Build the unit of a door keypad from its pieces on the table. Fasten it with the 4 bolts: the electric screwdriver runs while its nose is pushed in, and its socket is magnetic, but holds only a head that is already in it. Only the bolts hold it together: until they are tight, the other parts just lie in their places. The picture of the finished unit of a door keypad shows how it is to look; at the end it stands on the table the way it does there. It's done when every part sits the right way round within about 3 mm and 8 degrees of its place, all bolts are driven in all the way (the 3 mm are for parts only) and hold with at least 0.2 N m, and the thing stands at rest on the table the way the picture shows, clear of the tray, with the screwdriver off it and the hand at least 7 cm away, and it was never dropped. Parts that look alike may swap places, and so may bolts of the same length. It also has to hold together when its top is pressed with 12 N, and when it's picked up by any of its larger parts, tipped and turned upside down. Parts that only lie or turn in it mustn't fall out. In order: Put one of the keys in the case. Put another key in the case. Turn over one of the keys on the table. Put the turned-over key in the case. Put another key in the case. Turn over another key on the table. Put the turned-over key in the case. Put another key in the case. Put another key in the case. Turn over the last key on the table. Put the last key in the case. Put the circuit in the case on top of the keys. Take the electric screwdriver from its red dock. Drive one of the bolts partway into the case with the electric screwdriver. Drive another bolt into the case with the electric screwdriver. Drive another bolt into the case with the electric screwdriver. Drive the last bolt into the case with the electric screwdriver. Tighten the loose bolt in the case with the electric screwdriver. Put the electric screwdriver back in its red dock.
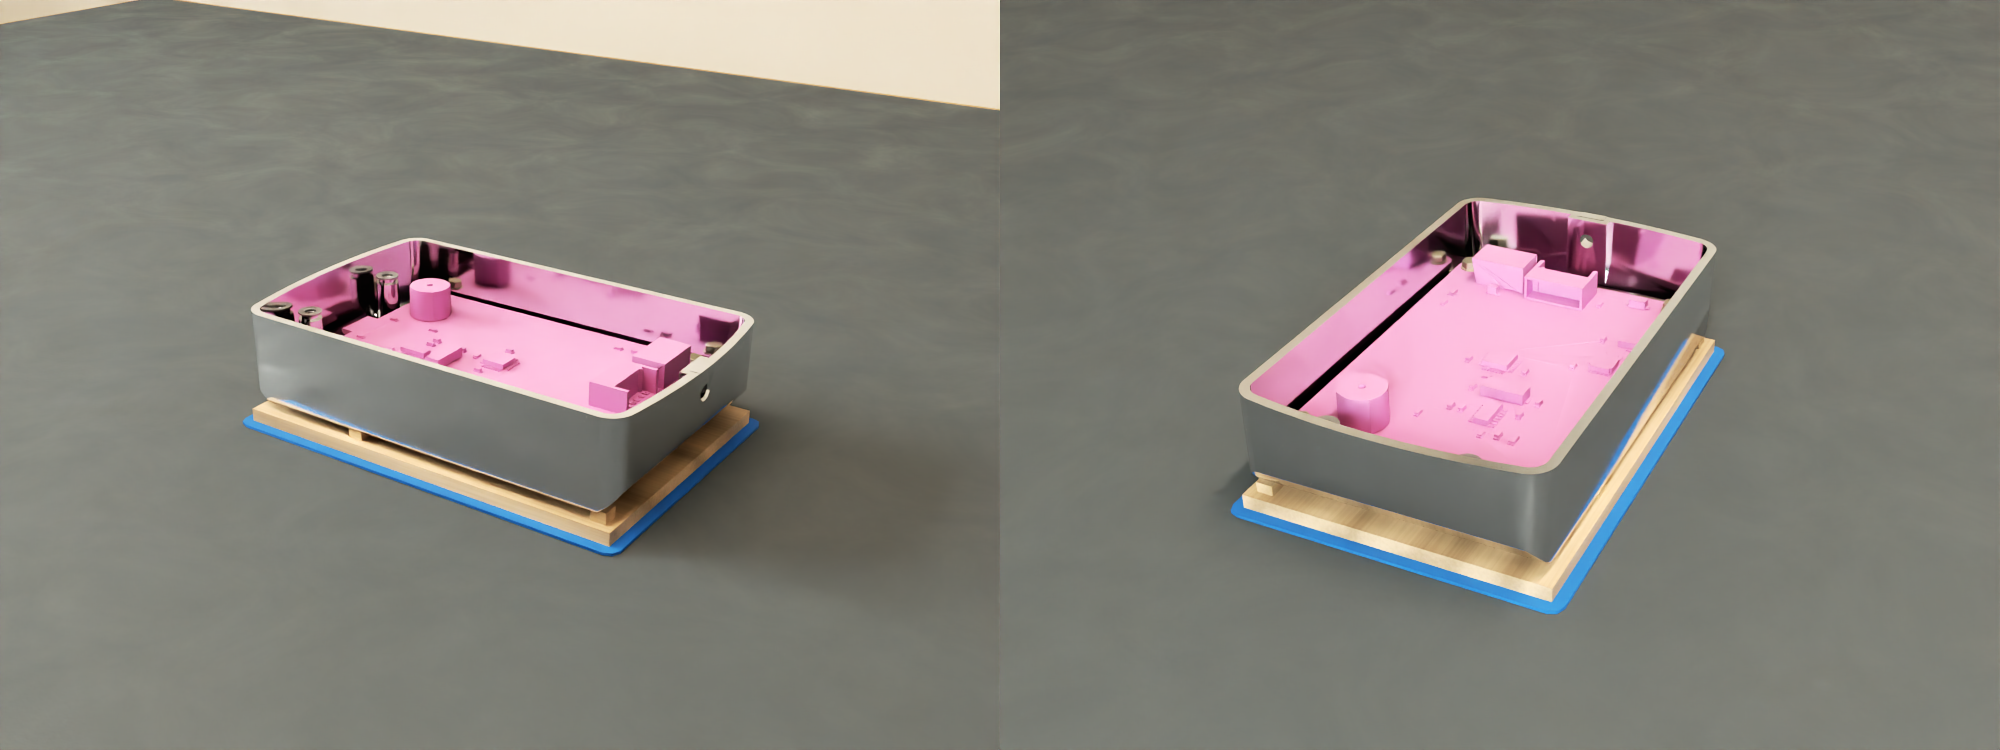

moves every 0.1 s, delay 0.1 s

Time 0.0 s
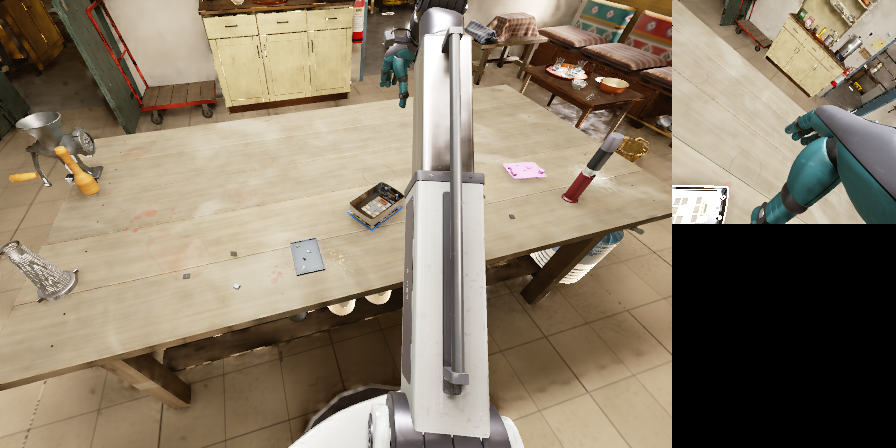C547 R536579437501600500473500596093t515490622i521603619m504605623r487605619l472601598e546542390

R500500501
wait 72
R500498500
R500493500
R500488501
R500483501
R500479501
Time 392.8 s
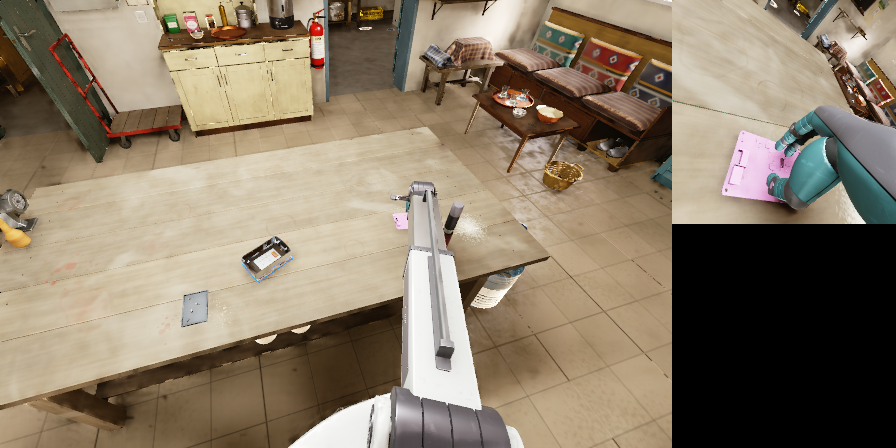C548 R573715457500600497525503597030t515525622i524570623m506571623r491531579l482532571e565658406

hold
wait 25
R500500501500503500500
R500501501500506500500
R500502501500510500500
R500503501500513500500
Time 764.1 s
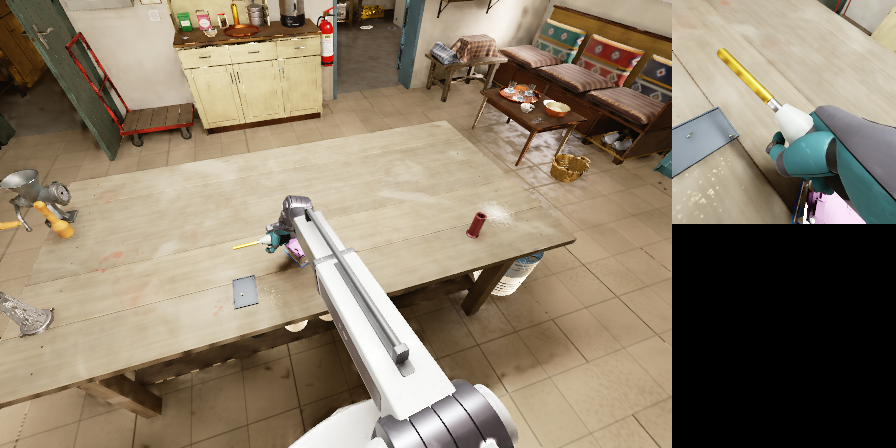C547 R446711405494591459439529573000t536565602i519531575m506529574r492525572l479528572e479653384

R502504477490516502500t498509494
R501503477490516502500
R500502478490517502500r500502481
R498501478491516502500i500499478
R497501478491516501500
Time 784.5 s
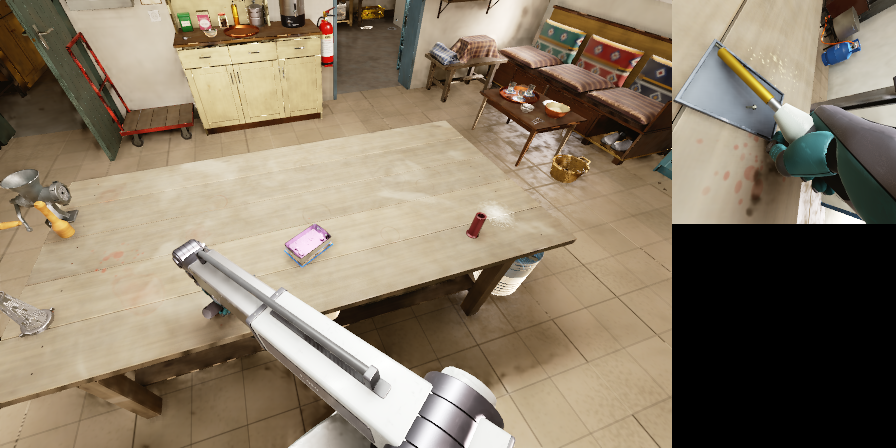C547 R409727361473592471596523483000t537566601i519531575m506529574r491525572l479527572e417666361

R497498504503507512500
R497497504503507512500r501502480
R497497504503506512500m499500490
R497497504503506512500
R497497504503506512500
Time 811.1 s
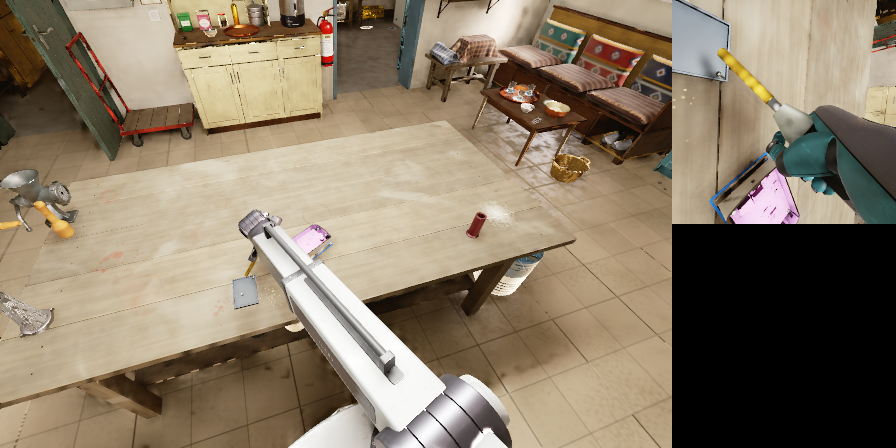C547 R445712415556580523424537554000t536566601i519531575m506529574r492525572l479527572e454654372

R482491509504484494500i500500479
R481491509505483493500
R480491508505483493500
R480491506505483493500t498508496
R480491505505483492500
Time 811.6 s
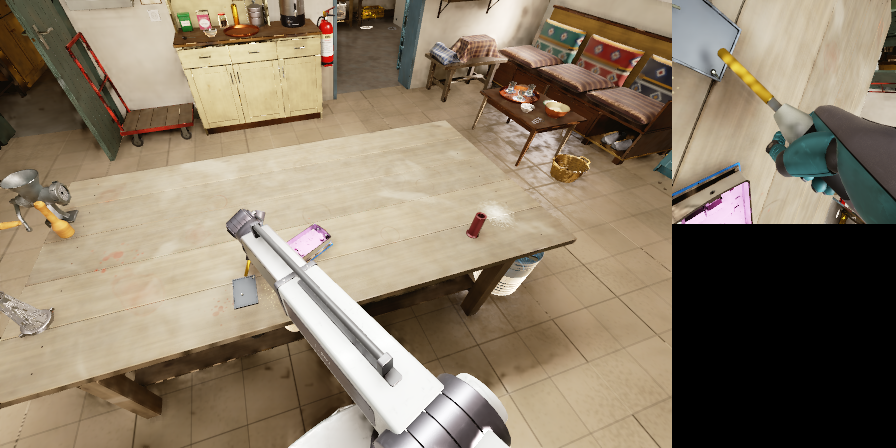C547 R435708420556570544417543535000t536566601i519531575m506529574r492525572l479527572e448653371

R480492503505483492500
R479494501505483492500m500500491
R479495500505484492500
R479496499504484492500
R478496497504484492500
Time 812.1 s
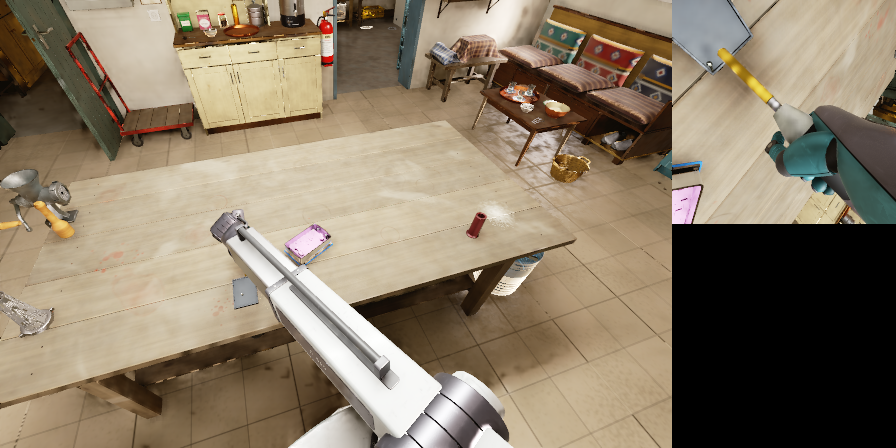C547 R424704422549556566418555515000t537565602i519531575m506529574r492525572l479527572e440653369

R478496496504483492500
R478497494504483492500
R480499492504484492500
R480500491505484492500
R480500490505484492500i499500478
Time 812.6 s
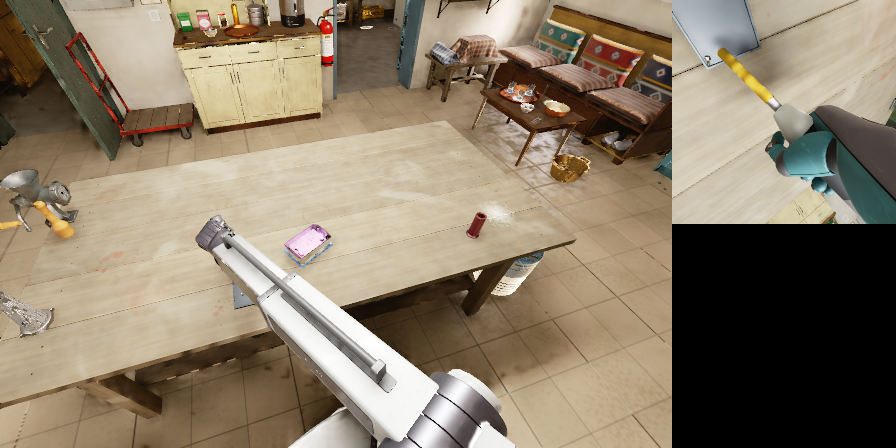C547 R412703419535543583426567496000t537565602i519531575m506529574r492525572l479527572e432655364

R481501489504484491500
R481502488504484491500
R482503488504484491500
R483504487504484491500t497509494
R484505485504485490500
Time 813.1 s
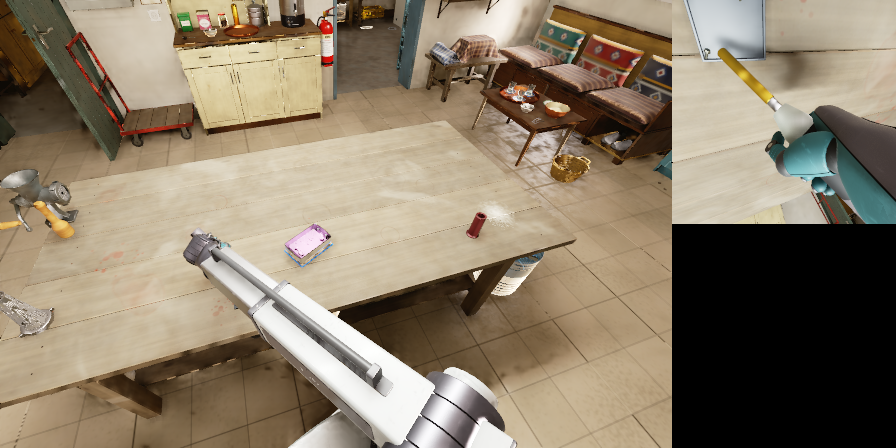C547 R400704413513530595444581482000t537565602i519531575m506529574r492525572l479527572e425659355

R485506484504485490500i500500479
R486507484504485490500
R488508484504484490500
R489509484504484490500
R491510484504485491500
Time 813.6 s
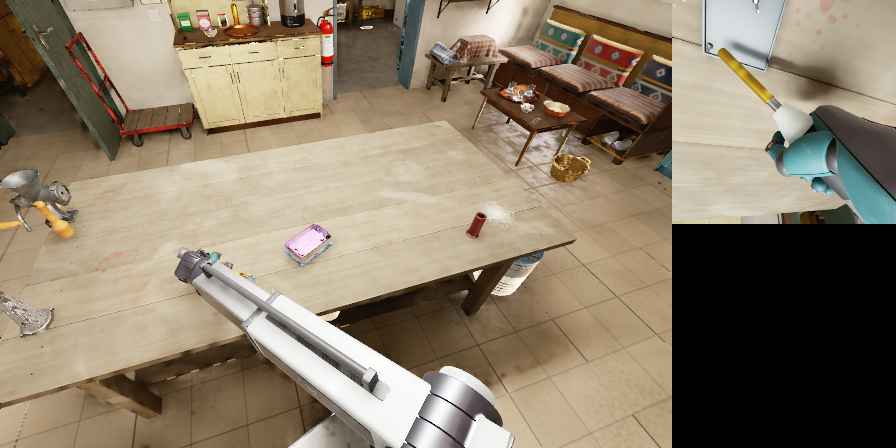C547 R392708405493521597465591478000t537565602i519531575m506529574r492525572l479527572e422663349

R492511484504487491500m499500492
R494509486503489493500l504501474
R497506491501493495500
R499503496500496497500i501500478
Rt496508495m500500492r500502480
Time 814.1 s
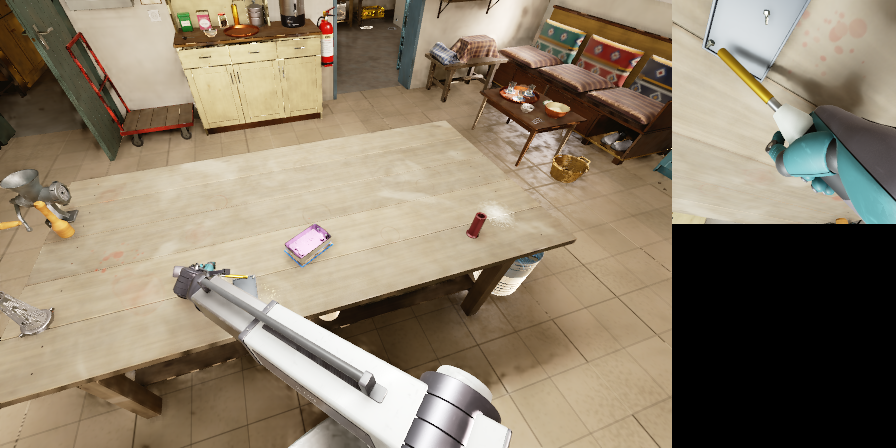C547 R388712398477517596481596479000t537565602i519531575m505529574r492525572l480527572e422668342

Rl503500474
hold
Rm501500491
R501499500
hold
hold
Ri500500478
hold
Rt497508495
hold
hold
hold
Rl503500475
hold
hold
Rt498508495
hold
Rm500501492
Rr500501479
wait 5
Rm500500491
hold
Ri499500479
R501498502499501500500t497508495
R503494504498503502500
R505490507497505505500
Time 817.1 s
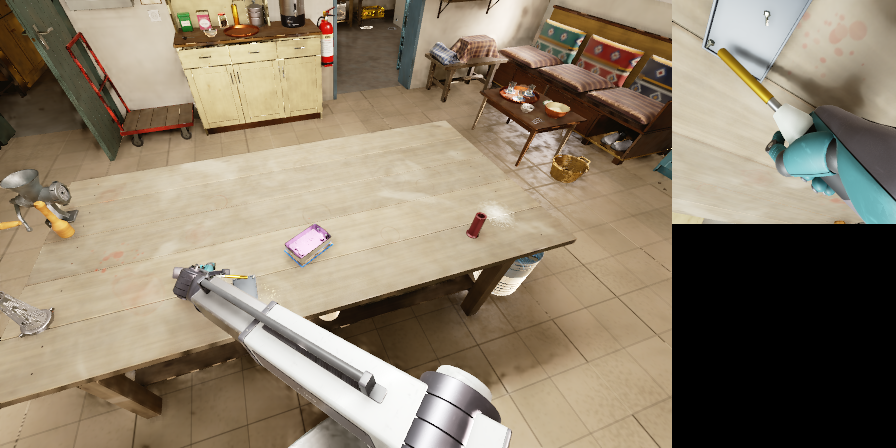C547 R388712398477517596481596479000t537565601i519531575m505529574r492525572l479527572e422668342

R508485511496508508500
R510481514496511510500i500500479
R512480516495513511500
R514481516495514512500
R515482517495514512500
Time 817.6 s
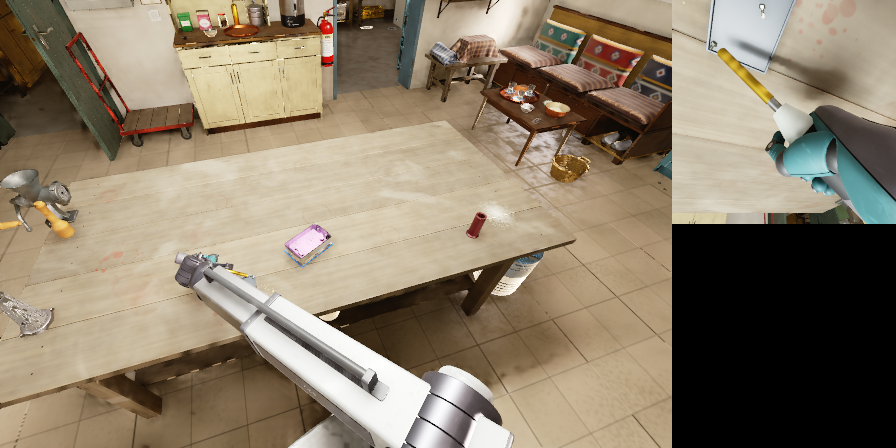C547 R393704405492520598462590478000t537566601i519531575m505529574r492525572l479527572e425660348

R516484516494514512500
R517485516494514512500t496508496
R518486516495514512500
R518487515494515512500i501500479
R519488514494515512500
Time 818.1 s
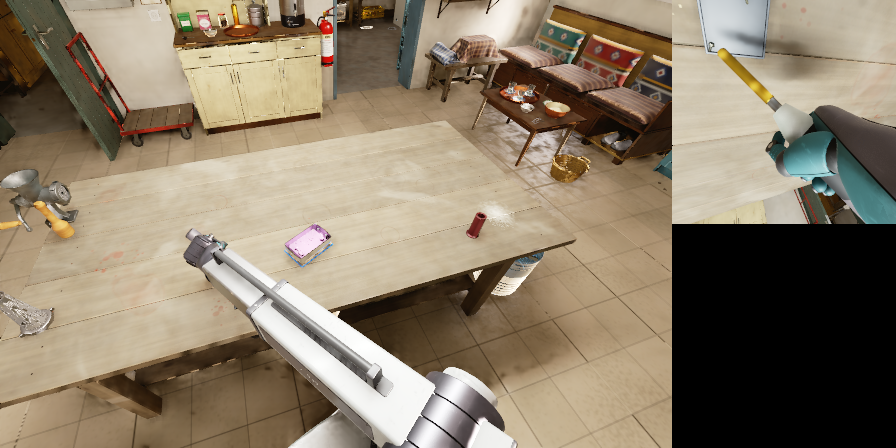C547 R402697413511529595438577484000t536565602i519531575m505529574r492525572l479527572e431653355

R519489512494514512500
R521491512494514511500
R521492511494514511500
R522494510494514511500
R522495508494514511500t497509494
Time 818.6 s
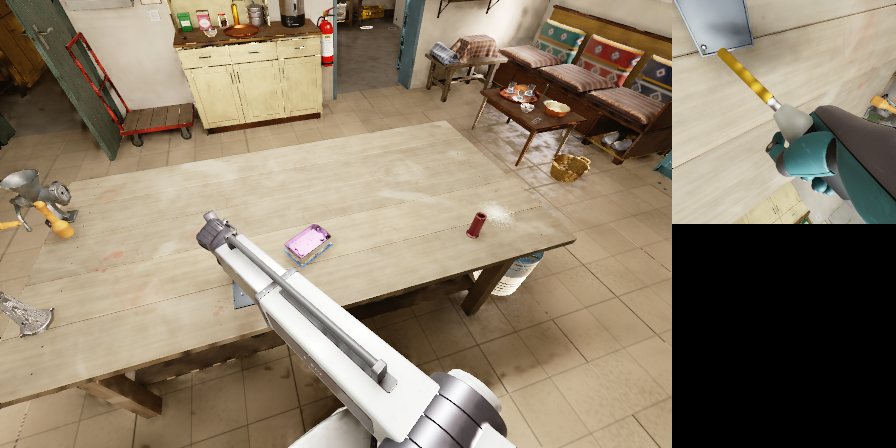C547 R412693418526541587422562494000t536565602i519531575m505529574r492525572l479527572e437648360

R523497507494515511500
R523498506494515511500i500500478r501502480
R523499505494515511500
R523500503494514511500
R523502501493514511500
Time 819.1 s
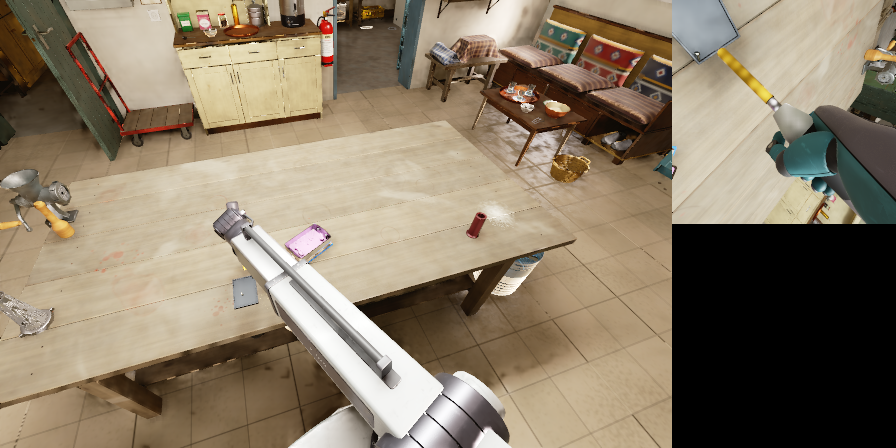C547 R424693421538556574412545511000t537565602i519531575m505529574r492525572l479527572e446646364

R523503501493515511500
R522504500493515511500
R522505499493515511500r500502480
R522505498493515511500
R521506497493515510500t498508495l503501474
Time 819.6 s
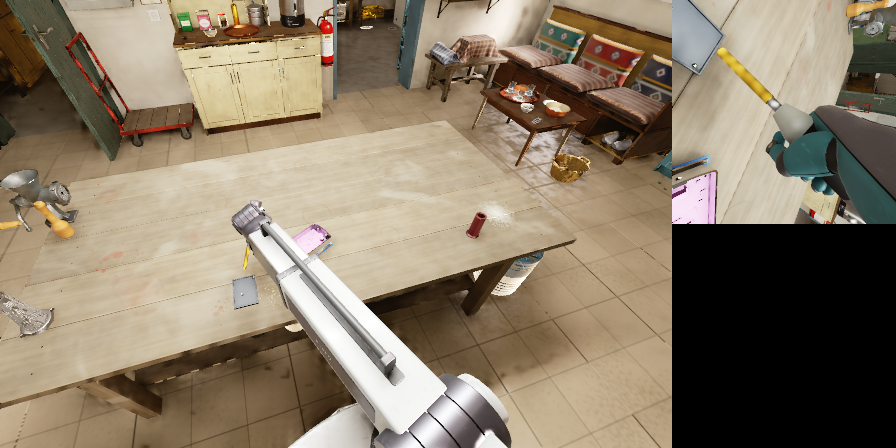C547 R437696420542573554410528533000t537565602i519531575m505529574r492525572l479527572e458645367

R520507495493514510500
R519508494493514510500
R518508493493515510500
R517508491492515510500
R516509490492515510500
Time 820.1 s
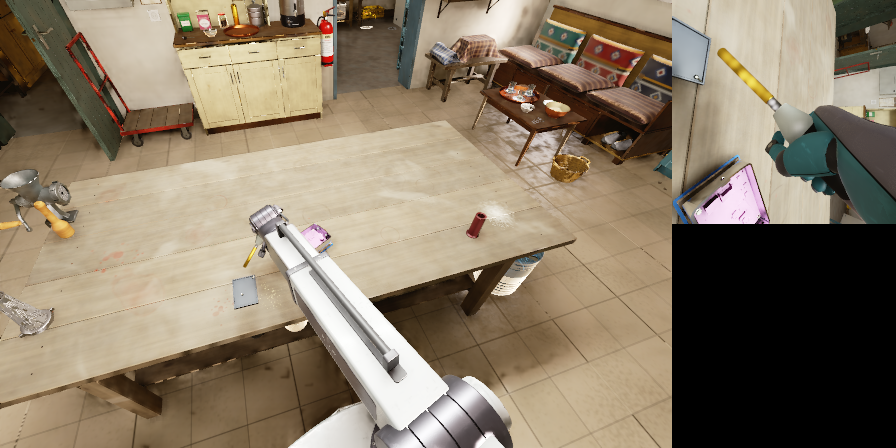C547 R446701417540585535416518552000t537565602i519531575m505529574r492525572l479527572e465647366

R515510489493515510500
R513511488493515509500
R513511486492515509500
R511510486492515509500m500499491
R510510485492515509500
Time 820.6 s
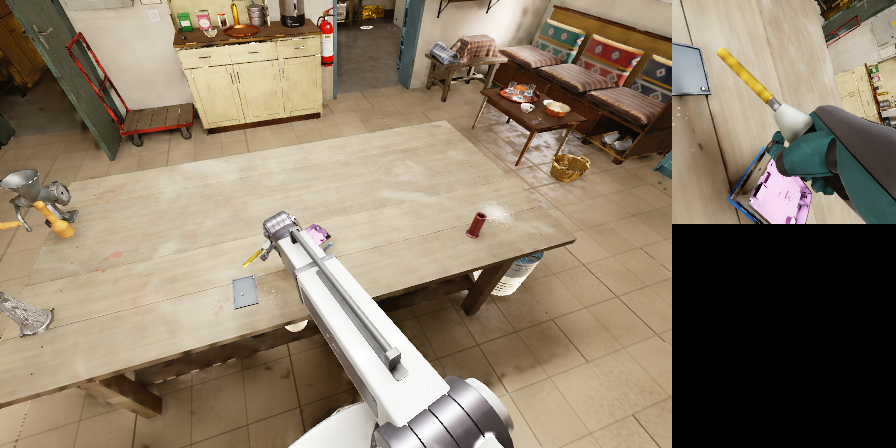C547 R453707409531594514431512571000t537565602i519531575m505529574r492525572l479527572e472650364

R509511484492515509500
R508511483492515509500
R506510483491515509500
R505510483491515508500t497509495
R504511482491515508500
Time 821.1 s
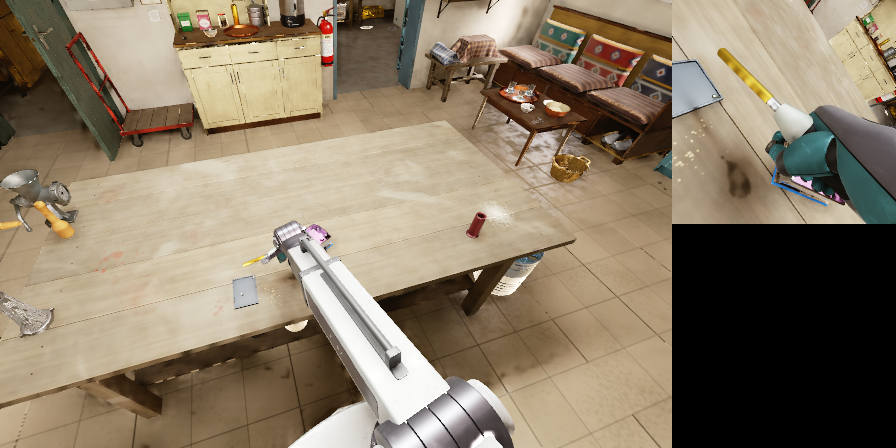C547 R456714400515599493450513586000t537565602i519531575m505529574r492525572l479527572e478653360

R502509481492515508500m500500491r499501479
R501506484493512507500
R500503491496507504500
hold
Rr500502480
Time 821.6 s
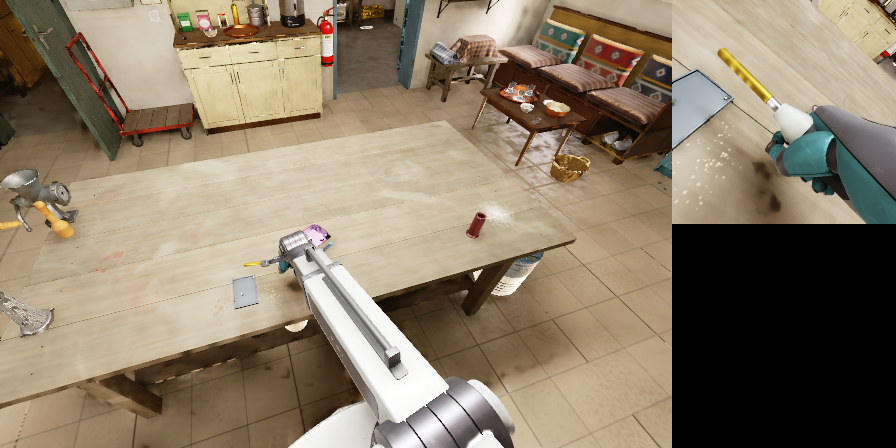C547 R456718391500598479469519593000t537565602i519531575m505529574r491525572l479527571e481657355

Rt496509494
hold
R501500498499502501500
R499503490496508504500i499500479
R498506482493513506500r501502480
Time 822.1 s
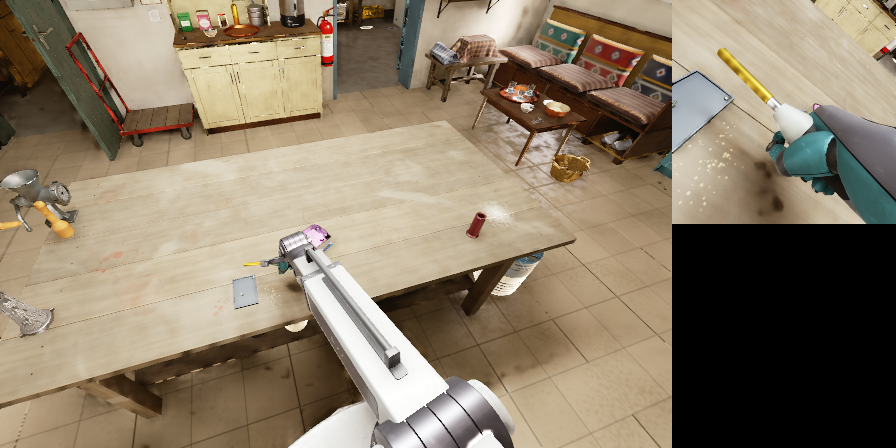C547 R456719389496597477473521594000t537565602i519531575m505529574r491525572l479527571e481657354

R497507479491515507500
R496507479491515508500t497508495
R494506479491515507500m501500492
R492504480491515507500i500500479
R491504481490515507500
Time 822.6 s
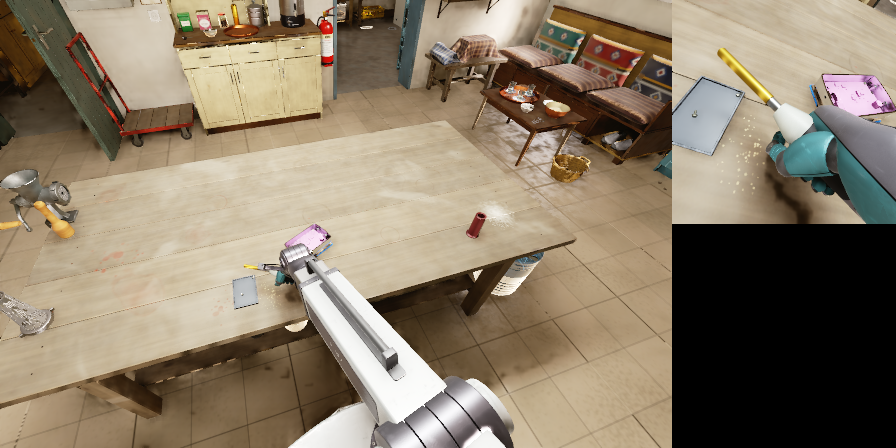C547 R452723377476591466496534594000t536565602i519531575m506529574r492525572l479527572e482660347

R491504481490515507500
R490503482490515506500
R488502483490515506500i501500478
R487501483490515506500
R487500484491515506500
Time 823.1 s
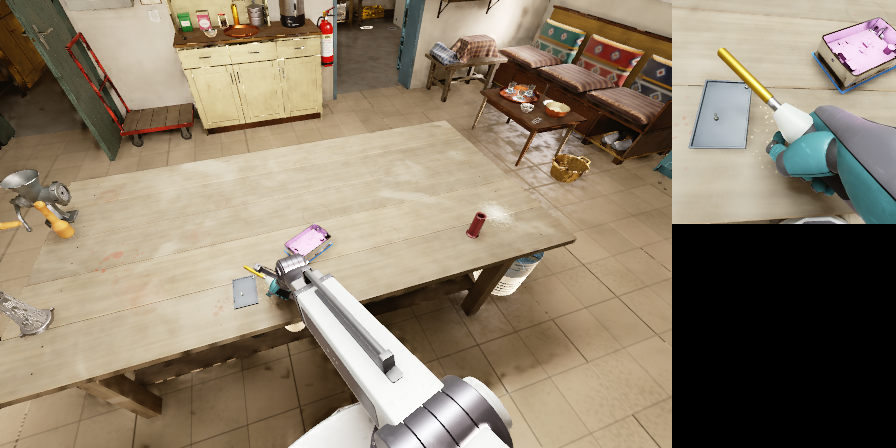C547 R445725367455580461516551585000t536565602i519531575m506529574r492525572l479527572e480662342

R487499485490515505500
R486498486490515505500m500501491r500502479
R485497488490515505500
R485497489490515505500t498508495
R484497489490515505500
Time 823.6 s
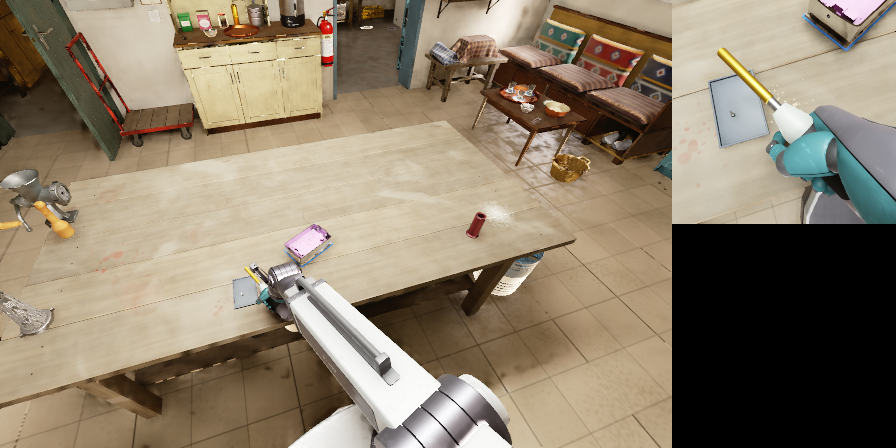C547 R437724360438569463531565570000t537565602i519531575m506529574r492525572l479527571e477662339

R484497490490515504500
R483495492489515504500i500500479
R482494493489515504500
R483494495490515504500
R484495496490515504500
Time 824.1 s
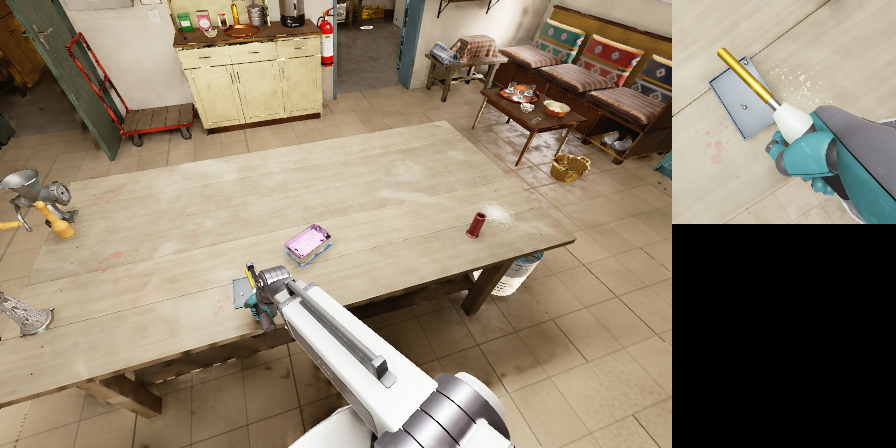C547 R427722355423557471541579546000t537565601i519531575m506529574r492525572l479527571e472662336

R483495498489515503500
R482495500489515503500m500500492
R482494501489515503500
R483494502489515503500
R484494504489515503500
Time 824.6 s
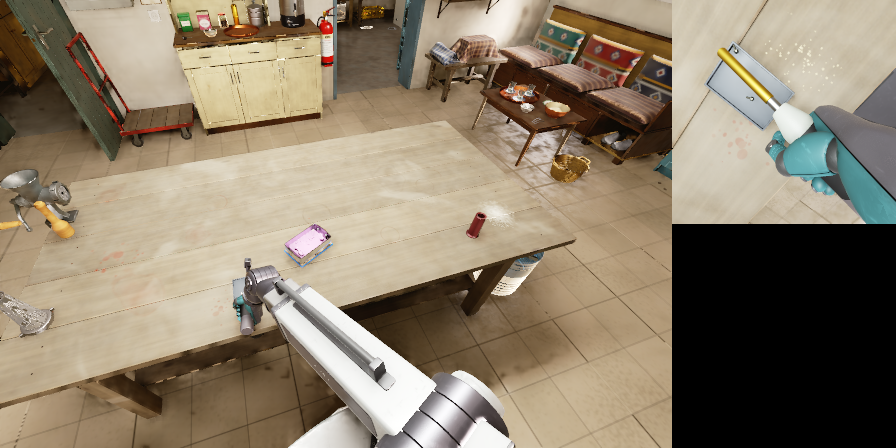C547 R416719355413546486545588514000t537565601i519531575m506529574r492525572l479527571e465662337

R484495506489515502500
R484495507489515502500
R484495508489515502500
R486496509489514502500i499500478r499502479
R488498509490512501500t497508495
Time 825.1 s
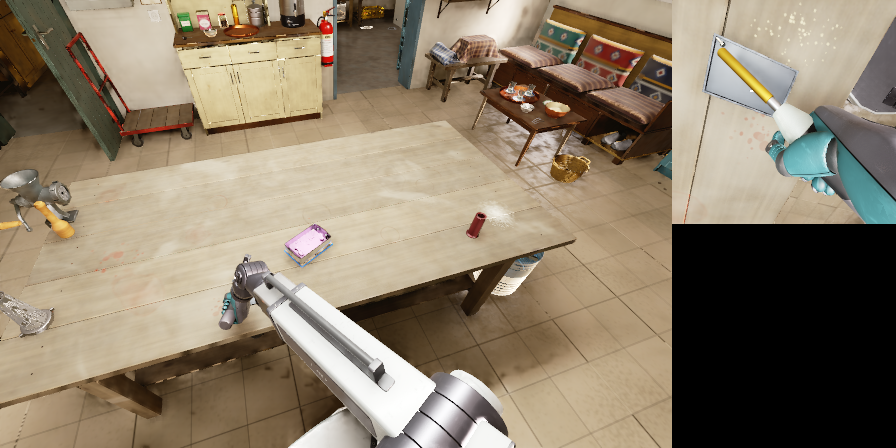C547 R407717358409541500541590487000t537565601i519531575m506529574r492525572l479527571e460662340

R492499508493509500500
R495500505496505500500
R499500503498502500500
Ri500500478
R501499501r500502480l503500475
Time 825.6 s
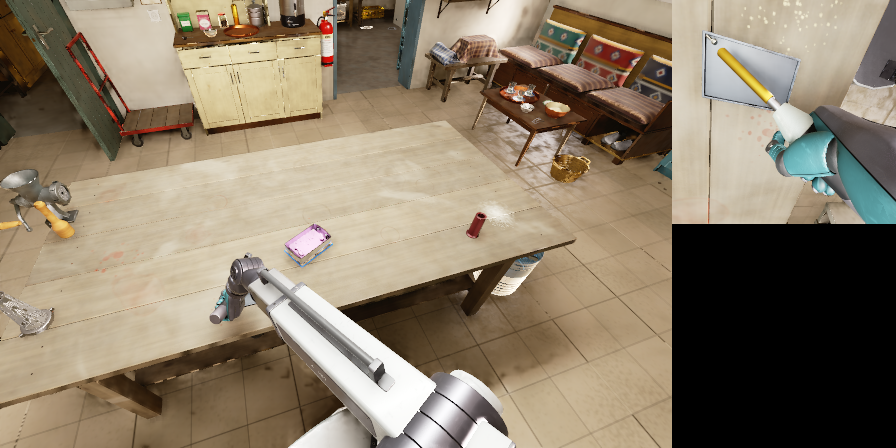C547 R404717361409541507538589474000t537566601i519531575m506529574r491525572l479527571e456662344

Rt496508496
hold
hold
Rr501502479
hold
Ri501500478
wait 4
Rt497508494
hold
hold
Ri500500478r500502479
hold
hold
hold
Rt498507496
hold
hold
R501499501m499500491
R501499503499501499500
R501500504
R502501505l503501474
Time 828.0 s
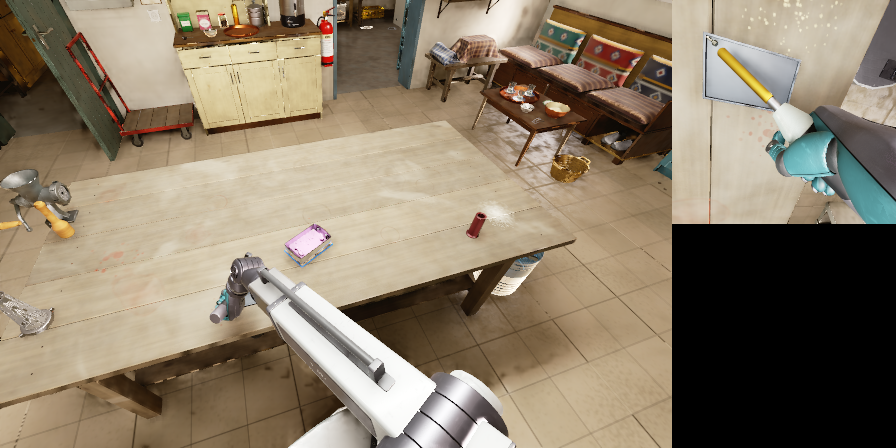C547 R404717362409541508538589473000t537566601i519531575m505529574r492525572l479527572e456662345

R502502505m500500491
R502502505
R502502504
R501502503m501500491
R501502502
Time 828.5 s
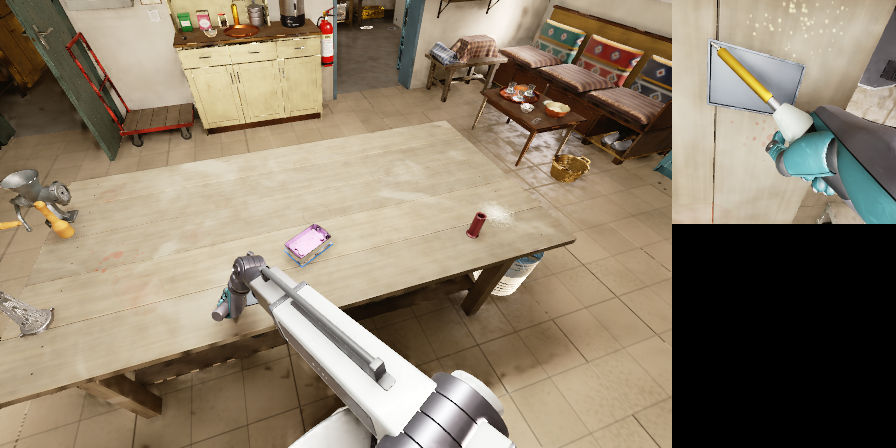C547 R405718364409541507538589473000t537566601i519531575m505529574r492525572l479527571e456664346

hold
R502500501
hold
hold
Rt497508496
Rr499502480
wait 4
R500500501r500502479
Rm500500492
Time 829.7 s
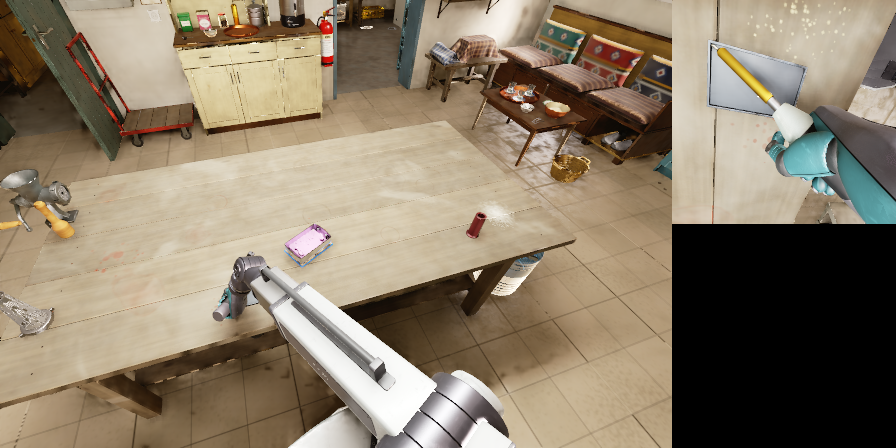C547 R405719364409541508538589473000t537565602i519531575m506529574r491525572l479527571e456664347

R501500501
hold
Ri499500479
hold
Rr501502479
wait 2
Ri500500479
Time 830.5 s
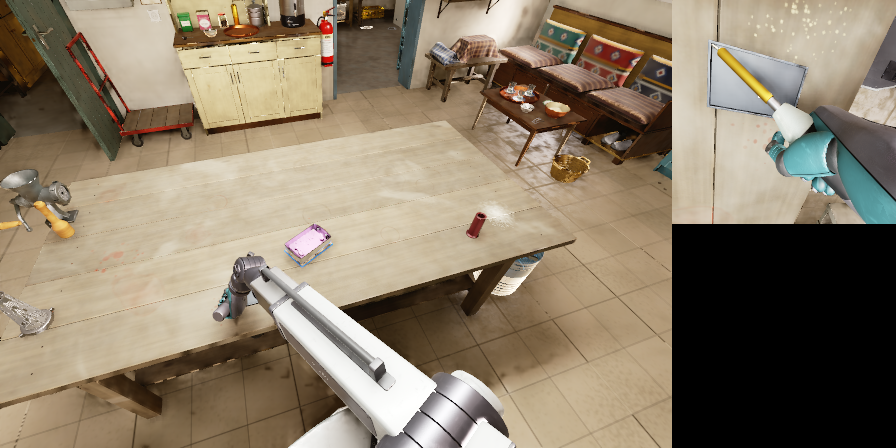C547 R405719364409541508538589474000t537565602i519531575m506529574r492525572l479527571e456665347

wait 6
Ri501500479r500502479
hold
hold
Rm500499491
hold
hold
hold
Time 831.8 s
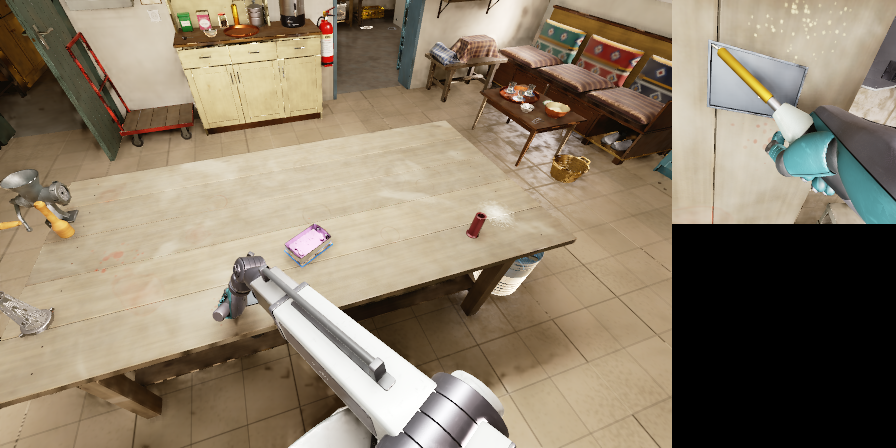C547 R405719364409541508538589474000t537565602i519531575m505529574r492525572l479527571e456665347

R501499501499500500500t496508494
R502499500499499500500i500500478
R504499500499498500500
R504499500500498500500
R504499499500498500500
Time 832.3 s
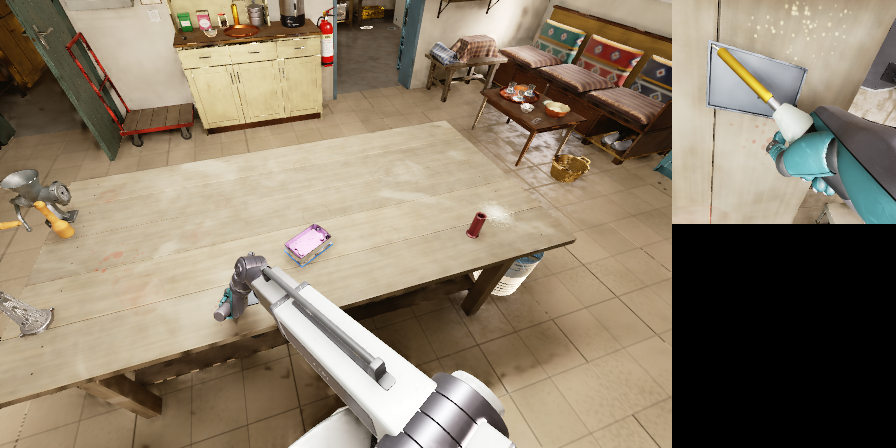C547 R405719364409541506538589474000t536566601i519531575m505529574r492525572l479527571e457665347

Rt497507496
Rm500500492
R501499501499500499500
Rr499502480
hold
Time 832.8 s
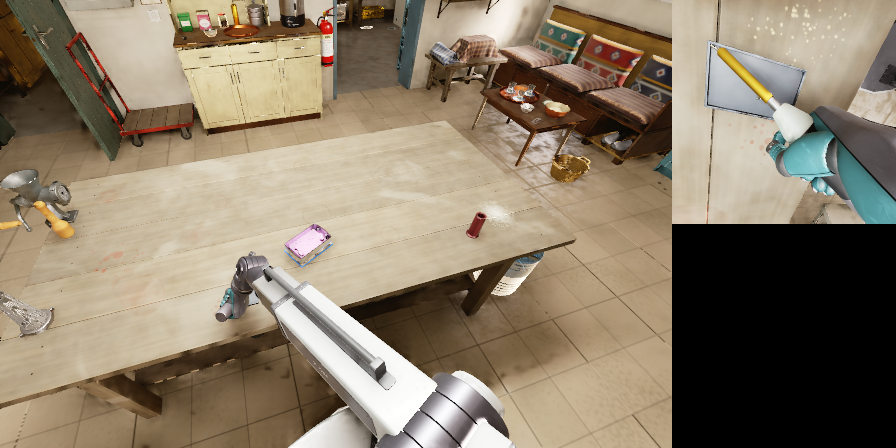C547 R406719364409541505538589474000t536566601i519531575m505529574r492525572l479527571e458664347

hold
hold
Ri500500479
Rr500502479
Rt498507496
hold
hold
hold
Rr501502480
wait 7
Rt497508496
R503499500500498500500r500502479
R506499499500496500500
R509500498499493498500
R510501497499491497500
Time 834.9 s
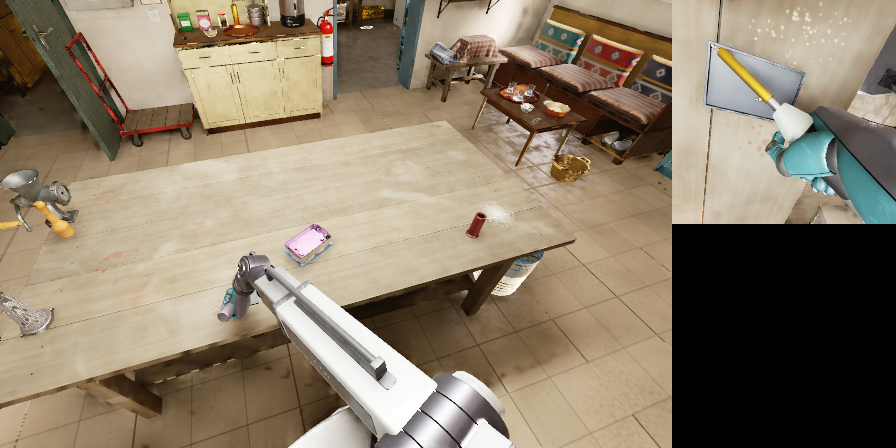C547 R408719363409541499540589477000t537565602i519531575m505529574r492525572l479527571e459664348

R510501497499491494500
R508502498499492491500m501501492
R505503499499493489500
R504503500499494488500
R504503499499495487500
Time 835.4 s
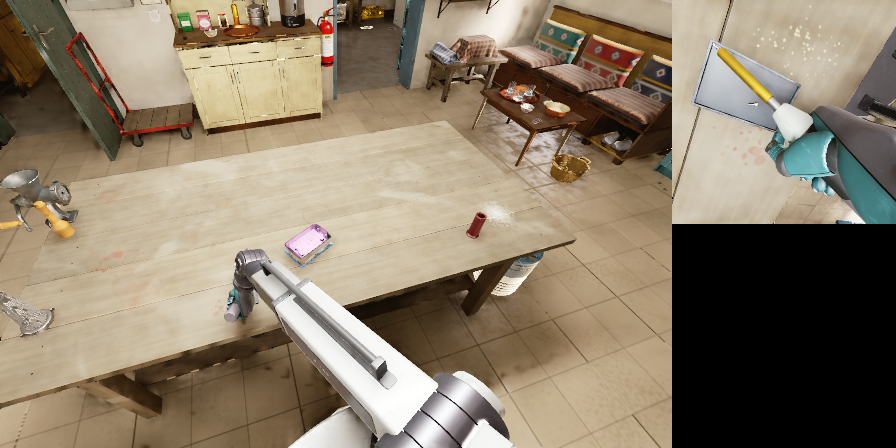C547 R411721361415552486553583483000t537565602i519531575m506529574r492525572l479527571e456663350

R504503499499495487500
R504502500499494487500
R505502500499494487500m500500491
R505502500499495488500
R505502499499495488500
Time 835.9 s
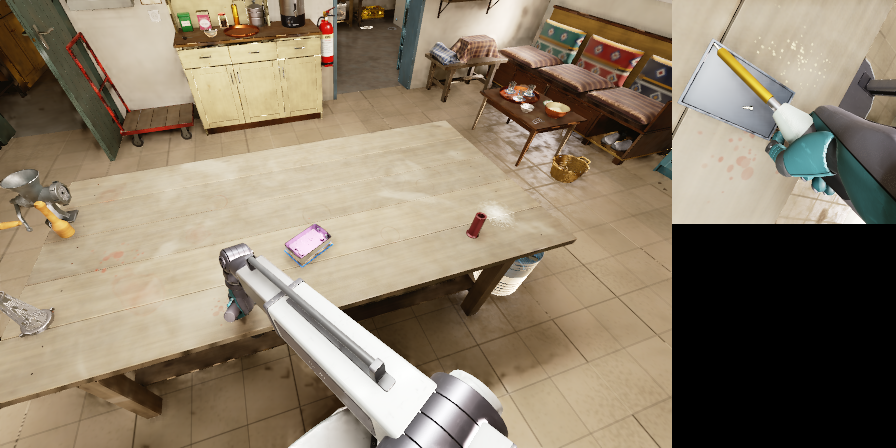C547 R414723359432570476573568490000t537565602i519531575m506529574r492525572l479527571e446661353

R504501499499496490500
R503501500499497492500
R502500500499498495500
hold
R501499501
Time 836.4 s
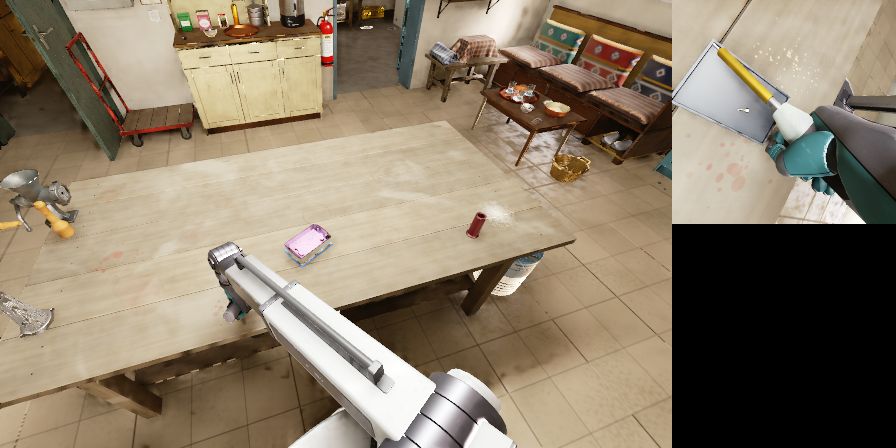C547 R415724359442577472581559494000t537565602i519531575m506529574r492525572l479527571e441661354

R501499501500501500500
hold
Rm500500491
hold
hold
hold
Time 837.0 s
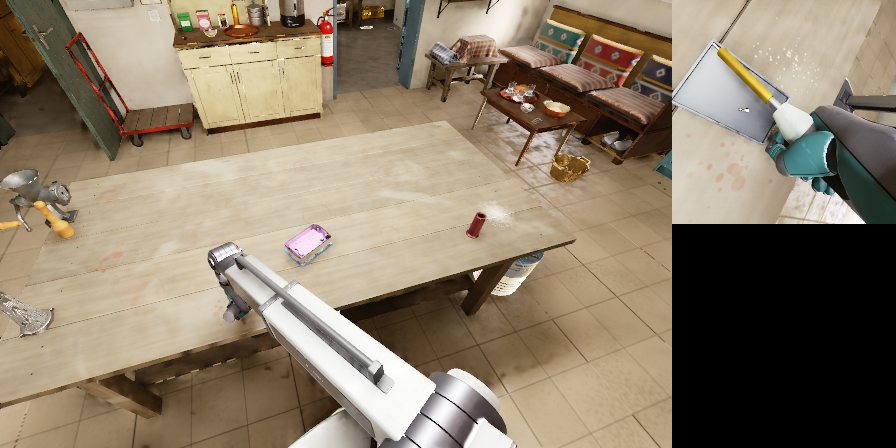C547 R415724359442577473581559494000t537565602i519531575m506529574r492525572l479527571e440661353

Rr499502480
hold
Rt496509494
hold
Rr500502480
hold
hold
Rt497508495
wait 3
Rr501502480
hold
R502499501500500498500
R502500501500499496500
R503501500500497493500t498508495
R504501500499495491500
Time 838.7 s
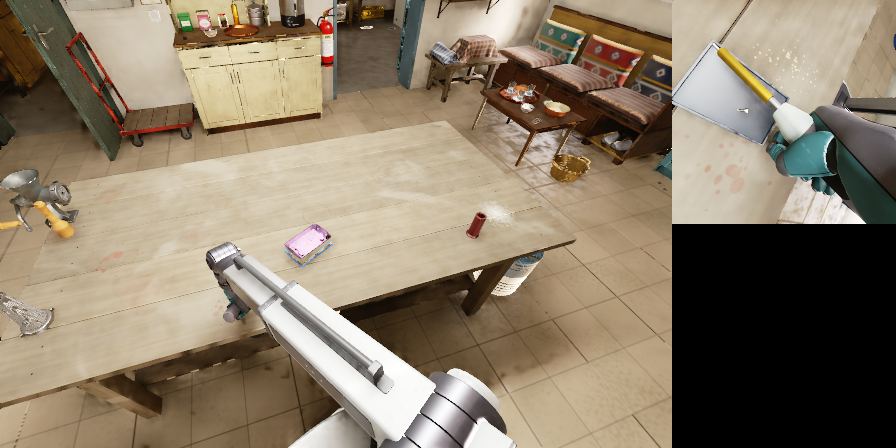C547 R416725358447580471584555496000t537566601i519531575m506529574r492525572l479527571e438662354

R505501500499495489500
R505501500499494488500
R506501500499494488500r500502479
R506500500499494488500
R505500500500494488500
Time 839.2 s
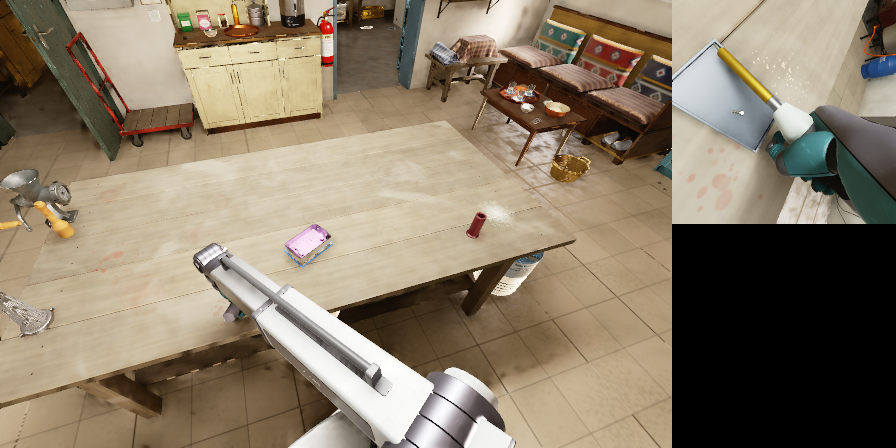C547 R418726358465587466592539505000t537565601i519531575m506529574r492525572l479527571e431663354

R505500501500494488500m500499492
R505500501499494488500
R505500501499494489500
R504500501500496491500
R503499501500497494500
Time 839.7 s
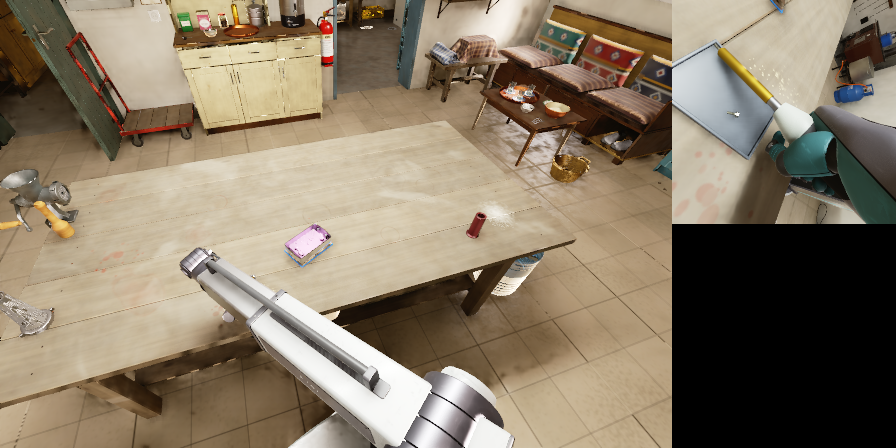C547 R422727357488592463597518515000t537566601i519531575m505529574r492525572l479527571e421667353

hold
hold
R501499501500500499500r499502480
hold
hold
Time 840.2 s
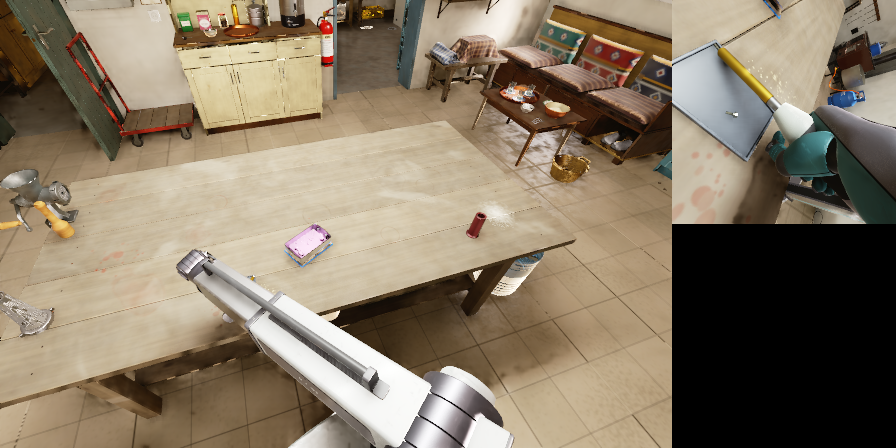C547 R422727357492592462597515517000t537566601i519531575m505529574r491525572l479527571e420667353

Rm500500492
Rt497508496
Rr500502480
hold
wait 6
Rt497509494
